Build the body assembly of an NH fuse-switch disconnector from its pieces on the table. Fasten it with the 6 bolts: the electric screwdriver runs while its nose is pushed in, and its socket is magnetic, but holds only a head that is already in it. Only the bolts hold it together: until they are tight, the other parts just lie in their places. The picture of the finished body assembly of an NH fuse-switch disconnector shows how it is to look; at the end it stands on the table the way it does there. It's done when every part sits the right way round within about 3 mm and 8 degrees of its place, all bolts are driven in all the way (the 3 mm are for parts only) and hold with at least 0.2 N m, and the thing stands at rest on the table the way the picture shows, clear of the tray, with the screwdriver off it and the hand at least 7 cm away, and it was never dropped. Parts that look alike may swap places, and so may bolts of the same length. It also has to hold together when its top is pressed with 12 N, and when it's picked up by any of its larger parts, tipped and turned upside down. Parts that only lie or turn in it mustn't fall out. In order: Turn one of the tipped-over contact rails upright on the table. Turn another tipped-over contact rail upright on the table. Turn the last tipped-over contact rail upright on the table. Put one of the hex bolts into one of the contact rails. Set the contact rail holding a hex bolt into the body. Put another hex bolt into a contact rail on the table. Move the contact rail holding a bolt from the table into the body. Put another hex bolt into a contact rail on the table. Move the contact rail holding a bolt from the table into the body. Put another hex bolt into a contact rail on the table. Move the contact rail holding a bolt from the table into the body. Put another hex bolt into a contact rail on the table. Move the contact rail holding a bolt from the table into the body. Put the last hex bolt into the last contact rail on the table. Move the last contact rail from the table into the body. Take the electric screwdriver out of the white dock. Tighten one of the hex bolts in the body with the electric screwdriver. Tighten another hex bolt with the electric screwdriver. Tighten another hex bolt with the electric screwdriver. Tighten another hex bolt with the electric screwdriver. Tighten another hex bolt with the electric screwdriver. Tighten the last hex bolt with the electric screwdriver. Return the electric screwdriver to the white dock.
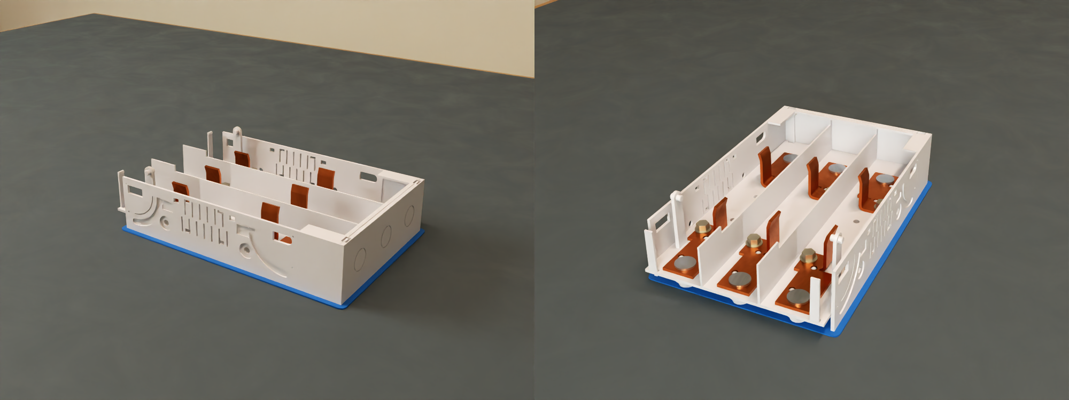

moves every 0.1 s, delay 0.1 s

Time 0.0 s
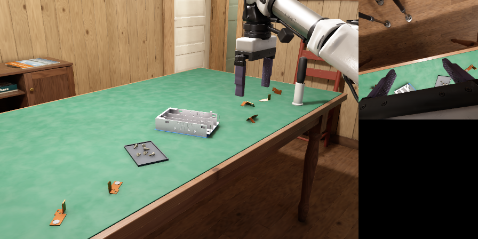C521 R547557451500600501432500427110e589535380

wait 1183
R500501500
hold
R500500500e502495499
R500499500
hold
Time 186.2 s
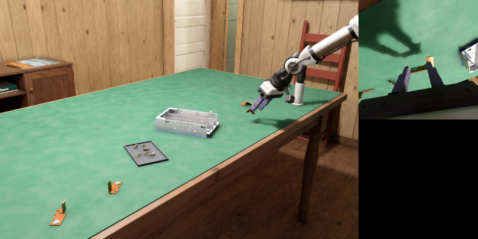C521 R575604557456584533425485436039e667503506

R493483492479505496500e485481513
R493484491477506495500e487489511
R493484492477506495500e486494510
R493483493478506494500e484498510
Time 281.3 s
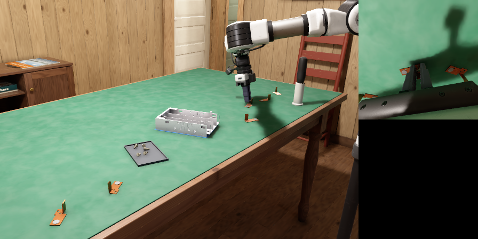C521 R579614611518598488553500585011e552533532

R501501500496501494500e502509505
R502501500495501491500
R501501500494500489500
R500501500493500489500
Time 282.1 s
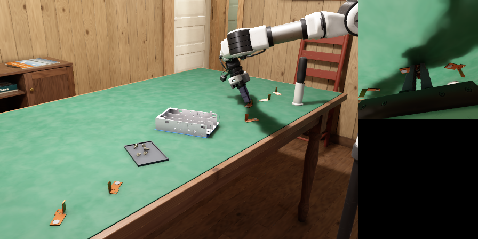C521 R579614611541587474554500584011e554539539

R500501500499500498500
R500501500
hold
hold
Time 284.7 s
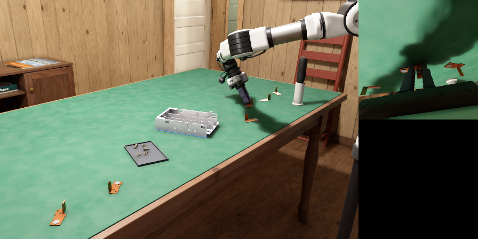C521 R579614611545585471554501584022e555540541

R502495498506501508500
R504496498509502513500
R505497497512502517500
R506497497513502519500
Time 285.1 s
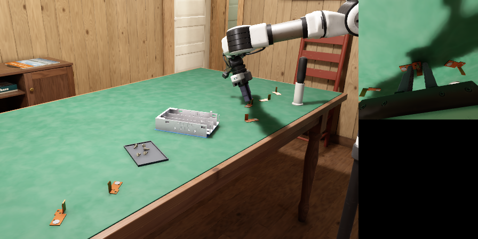C521 R580613610531593480555500583023e553536536

R505496496513502519505
R505498496511502516500
R504500497508502512500
R503501499505501508500
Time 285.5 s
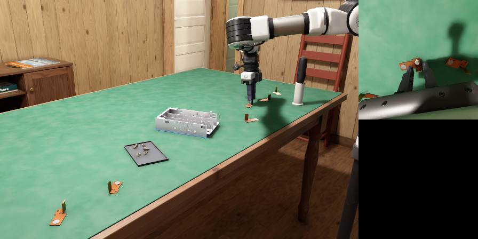C521 R582612608505600496558500581023e550529529

R501503499
R500503499501500501497
hold
hold
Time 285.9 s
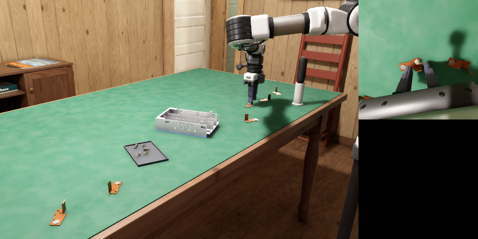C521 R583612608500600500558500581028e550528528

R500500500500500500507
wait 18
R500500500500500500493
hold
hold
R500500500500500500504
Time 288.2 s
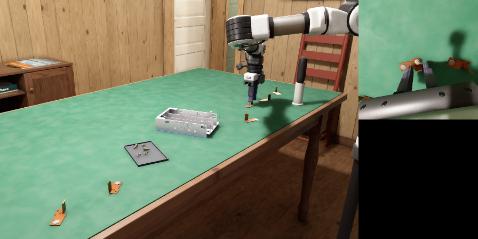C521 R583612608500600500558500581021e550528527

R500500500500500500493
hold
hold
R500500500499500500495
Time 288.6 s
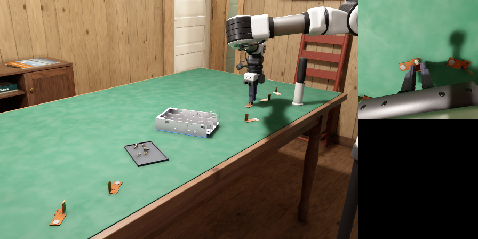C521 R583612608500600500558500581013e550528527

hold
R500500500500500500495
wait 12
R500498501
R500495501
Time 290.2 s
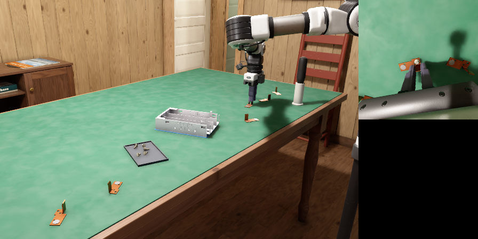C521 R583612608500600500558500581013e550528528

R500492500
R500487499
R498482498500499500500
R494476493500496500500e498490488
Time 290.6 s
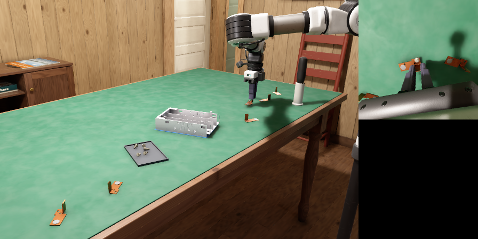C521 R583609608500600500558500581013e550526527

R489472487500491500500
R483469479500486500500
R477467473500482500500
R474471468499480499500
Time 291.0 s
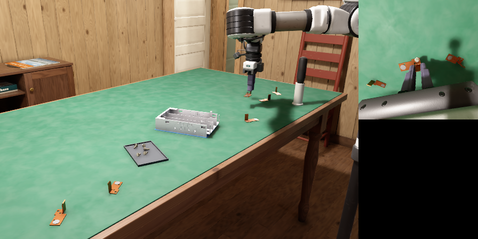C521 R578597603500600500548500588013e549520519

R473477465499478499500
R471486463500476500500
R470493460500475500500
R469497458500474500500
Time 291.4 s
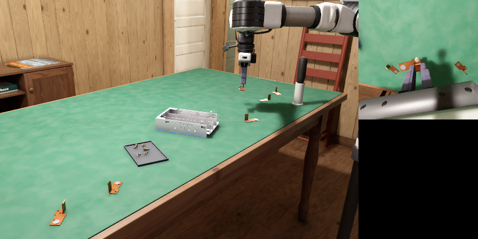C521 R566587588500600500517500599013e551514500

R469500458499474500500e515500457
R469501459499474500500
R468501460499474500500
R467501460500474500500
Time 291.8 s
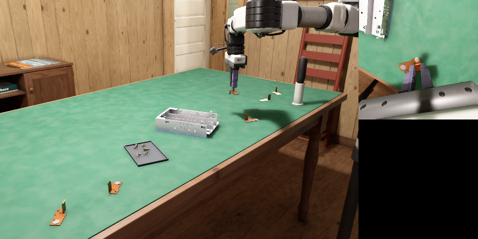C521 R553587570501600500477500597013e558513481

R468501460500474500500
R467501460500474500500
R467502460499474500500
R468504460499474501500e515504479
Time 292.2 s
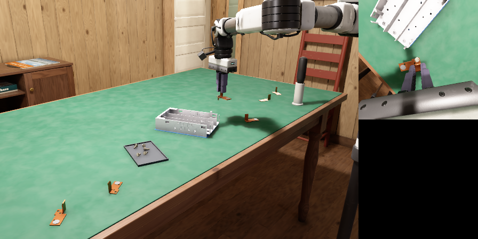C521 R539587553501600500442500581013e566513467

R469507460500474501500
R471510463500476500500
R473512466499478500500
R479510474499483500500
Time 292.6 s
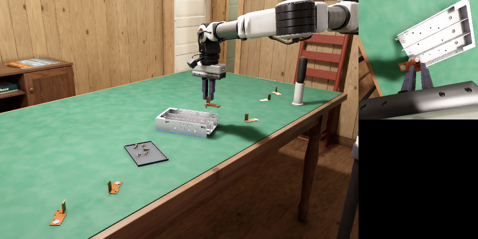C521 R525590536501600501415500553013e572515460

R486507482500489501500
R492503491500495501500
R497501497
hold
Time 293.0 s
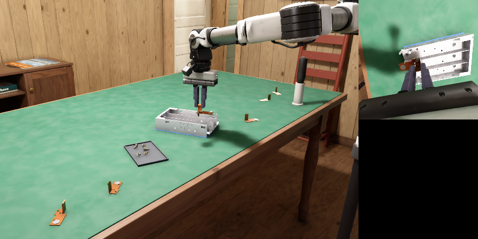C521 R518593527500600500407500537013e573516458

R500500500500500500500
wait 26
R500502500
R499508499
R498515497
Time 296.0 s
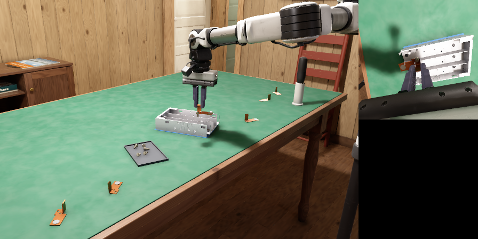C521 R518593527500600500407500537013e573517458

R497521496
R497523496
R499520496
R500513497
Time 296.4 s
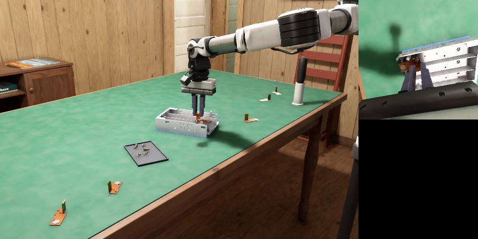C521 R517602526501600500407500537013e573521458

R500509498
R499506499
hold
hold
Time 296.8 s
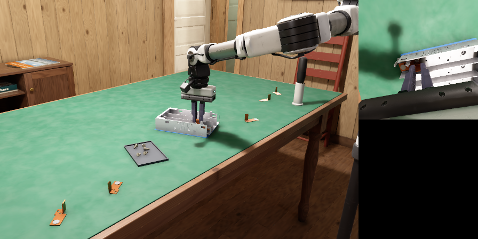C521 R517606525500600500407500537013e573523458

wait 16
R501501501
R501502501
R500504500
R500505500
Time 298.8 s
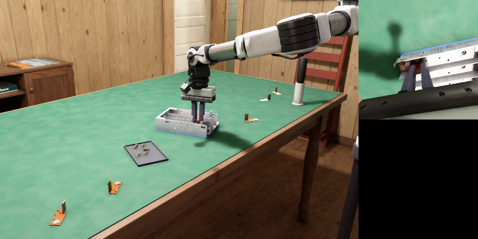C521 R517607525500600500407500537013e573523458

R500505500
R500504500
hold
R500501500
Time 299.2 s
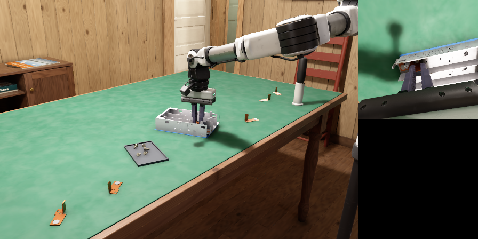C521 R517609525500600500407500537013e573524458

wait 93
R500501500500500500514
R500501500500500500506
hold
hold
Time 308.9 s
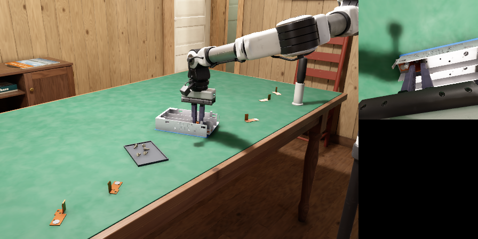C521 R517609525500600500407500537013e573524458

hold
R500497500
R500492500
R499485499
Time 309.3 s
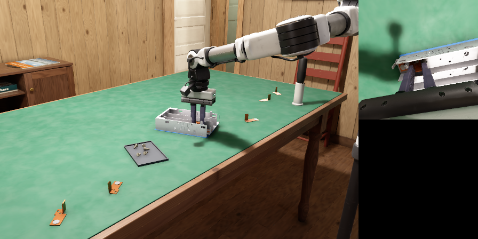C521 R517609525500600500407500537019e573524458

R497479498499500500505
R489480494495499501500
R479487489491499503500
R467497482486499505500
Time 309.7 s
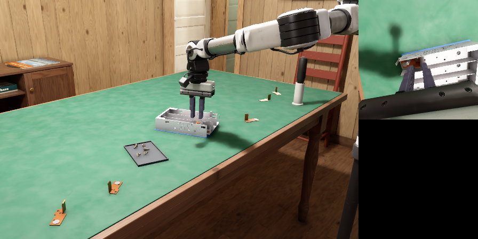C521 R515601524499600497407501536019e572519459

R457506476482499506504
R452509474480498507500
R451509473479498507504
R451508473479498508500
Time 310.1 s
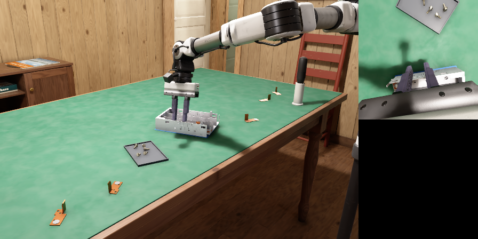C521 R498602514492596473406502534027e564516470

R452509473479498508500
R454510474480499508500
R458510476481500508503
R468506482485500506500
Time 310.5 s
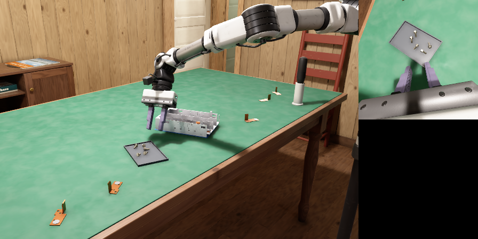C521 R477606503484582446405502531031e555520488

R479504488490500504500
R489502493495500503500
hold
R499500500
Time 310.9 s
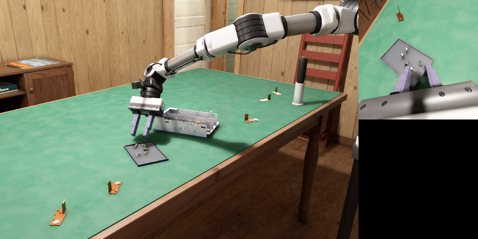C521 R467608497479572433405501530034e552526499

R500500500499500500500
hold
R500501501500500500500
hold
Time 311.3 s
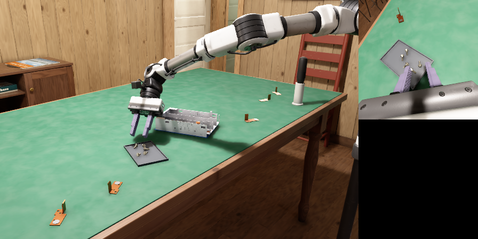C521 R467608497479571433405500530034e552527499

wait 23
R500500500500500500493
hold
hold
hold
R500500500500500500493
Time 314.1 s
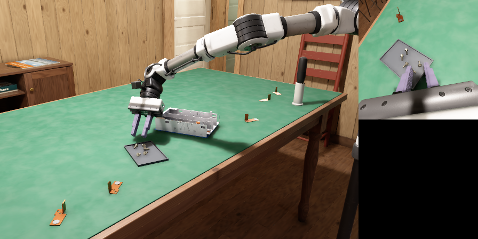C521 R467608497479571433405500530027e552527499

hold
R500500500500500500496
hold
R500500499
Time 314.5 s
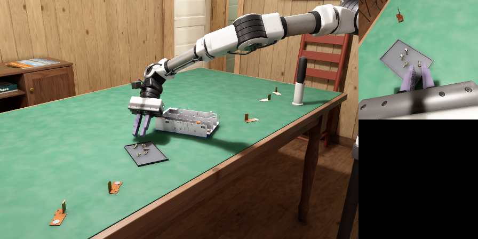C521 R467608497479571433405500530016e552527499

R499503498
R498506496
R497510494
R496512492
